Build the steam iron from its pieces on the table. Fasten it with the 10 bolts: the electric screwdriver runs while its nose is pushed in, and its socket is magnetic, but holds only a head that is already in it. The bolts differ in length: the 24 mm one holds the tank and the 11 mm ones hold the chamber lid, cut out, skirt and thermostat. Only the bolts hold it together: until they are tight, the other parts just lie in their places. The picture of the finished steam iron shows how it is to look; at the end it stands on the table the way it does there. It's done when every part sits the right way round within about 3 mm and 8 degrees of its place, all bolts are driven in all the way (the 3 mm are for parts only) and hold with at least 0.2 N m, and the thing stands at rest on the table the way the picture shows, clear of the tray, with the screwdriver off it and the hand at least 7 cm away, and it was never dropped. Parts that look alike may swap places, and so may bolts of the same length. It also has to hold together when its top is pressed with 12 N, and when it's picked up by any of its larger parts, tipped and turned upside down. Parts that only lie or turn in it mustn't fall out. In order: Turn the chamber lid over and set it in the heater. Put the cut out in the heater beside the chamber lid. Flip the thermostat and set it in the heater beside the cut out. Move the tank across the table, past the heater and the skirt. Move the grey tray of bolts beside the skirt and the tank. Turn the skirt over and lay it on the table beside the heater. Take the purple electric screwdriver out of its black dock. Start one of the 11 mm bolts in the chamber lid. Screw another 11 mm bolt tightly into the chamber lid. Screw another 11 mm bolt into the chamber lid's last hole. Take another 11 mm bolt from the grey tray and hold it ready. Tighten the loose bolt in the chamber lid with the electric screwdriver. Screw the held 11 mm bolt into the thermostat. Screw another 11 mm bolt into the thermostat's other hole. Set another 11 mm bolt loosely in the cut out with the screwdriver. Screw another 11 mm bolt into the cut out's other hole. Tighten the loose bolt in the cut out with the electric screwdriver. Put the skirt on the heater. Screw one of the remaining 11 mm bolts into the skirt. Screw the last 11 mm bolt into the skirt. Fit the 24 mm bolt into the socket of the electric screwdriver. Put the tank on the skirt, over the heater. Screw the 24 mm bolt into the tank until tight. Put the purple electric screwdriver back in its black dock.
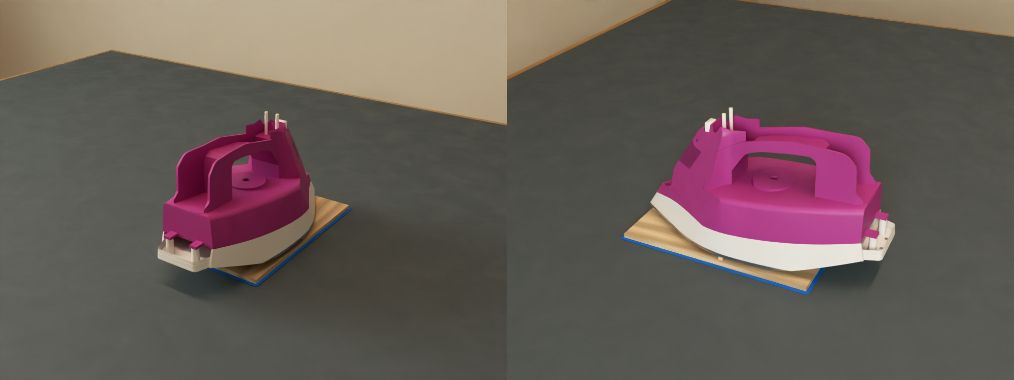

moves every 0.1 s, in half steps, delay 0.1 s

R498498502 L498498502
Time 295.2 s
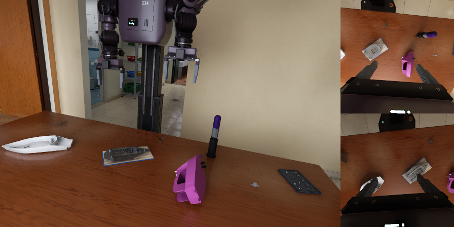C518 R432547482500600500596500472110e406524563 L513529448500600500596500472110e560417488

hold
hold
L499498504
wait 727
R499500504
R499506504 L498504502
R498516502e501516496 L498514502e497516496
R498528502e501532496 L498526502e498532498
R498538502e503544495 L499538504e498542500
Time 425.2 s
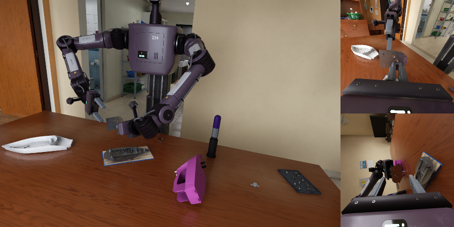C518 R428576458569534436473594521065e349504553 L451584448438537569575502567007e535506460

R413514569539454561500e497438490 L543548502437520452500e455404498
R405512568534454568500 L545548502435522453500e456426504
R402510566529452573500 L544542500433524455500e458448506
R400510567523452574500 L545544502432524459500e467474507
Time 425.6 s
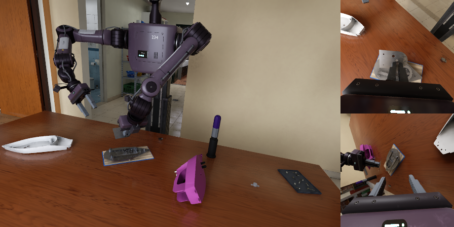C518 R409579472559577474428564527065e347490555 L459595448469583547584502554007e526483459

R401502559514454571500 L536540499437520467500e472500504
R409502555509456565500 L528544500448516473500e468524501
R431500540505466552500e507484477 L516540502467510482500
R453500525503476536500 L505536505487504494500
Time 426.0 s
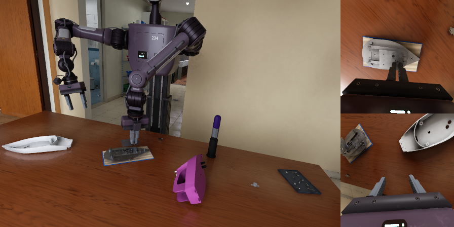C518 R387581486517598497402517502065e349482550 L468605447498600506592500539007e521481459

R474500514503488522500 L501524506
hold
R503498504
hold
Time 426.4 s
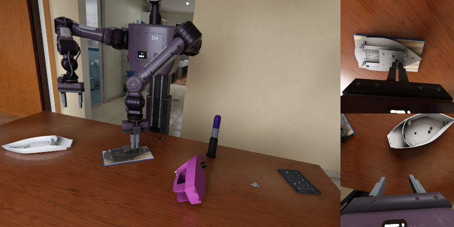C518 R380581489500600500400500492065e349482548 L468610447501600500593499538007e518484459

hold
hold
hold
hold
hold
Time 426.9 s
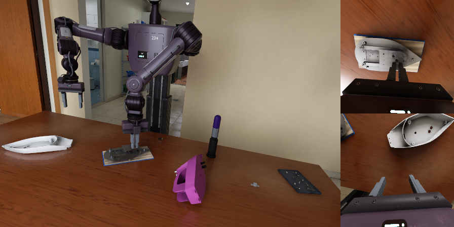C518 R381581489500600500400500492065e349482548 L468610448500600500593499538007e518484459

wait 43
L502504500
L500512500498500500500
L502514500
L502510500
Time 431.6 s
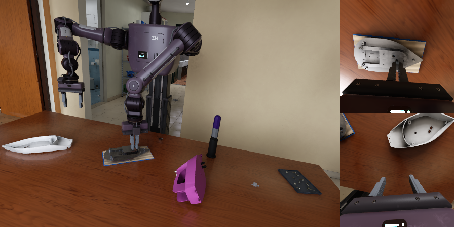C518 R381581489500600500400500492065e349482548 L468612448501600500593500538007e517486459

L502508500
L502508502
hold
hold
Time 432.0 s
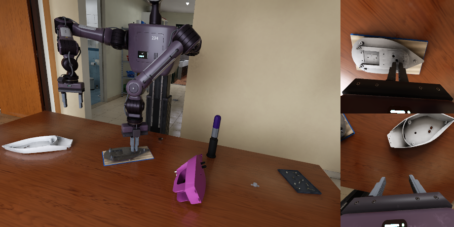C518 R381581489500600500400500492065e349482548 L468614447500600499593500538007e517487459

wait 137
L502500500500500500514
L502500500500500500512
hold
hold
L502496502
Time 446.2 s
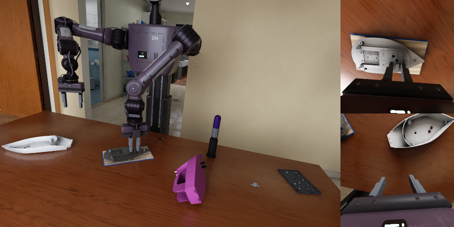C518 R381581489500600500400500492065e349482548 L468614447501600500593500538021e517488459

L502486502
L502474502
L502464502
L502462502
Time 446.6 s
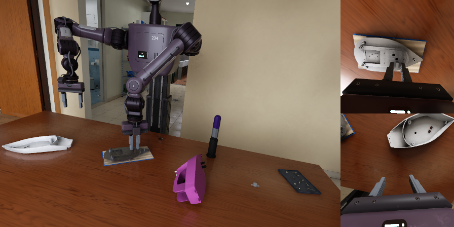C518 R381581489500600500400500492065e349482548 L468610447501600499593500538019e517485459

L502468502
L508474499500496500500
L523474495500480500500
L543472490500462500504e556502494
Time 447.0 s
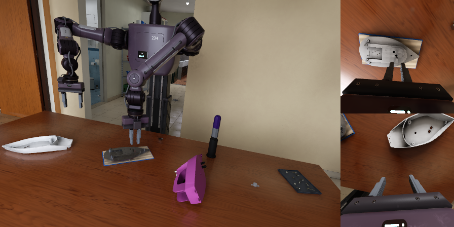C518 R381581489500600500400500492065e349482548 L469603447501600499591500541019e520480460

L566466484500442500500e590514495
L586462478500428500500e605514501
L593466475500418500500e606518509
L595474474500412500500
